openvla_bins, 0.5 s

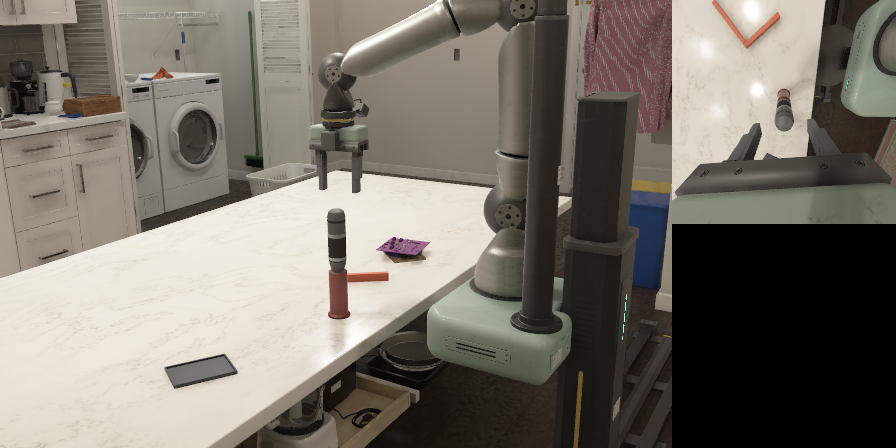R 7 -79 1449, 2 97 25, 88 11 -47, 66. Base. Camera 604, -3 -96 -28

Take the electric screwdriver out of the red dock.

122 130 119 132 124 124 152 128 128 128
